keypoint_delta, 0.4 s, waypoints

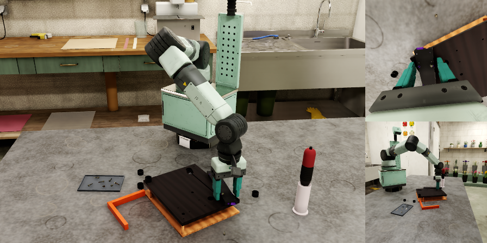R 136 645 911, -1 100 1, -96 -1 -27, 55. Camera 712, 0 40 92, 100 0 0

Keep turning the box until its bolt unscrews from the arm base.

R500492500500500500500499500
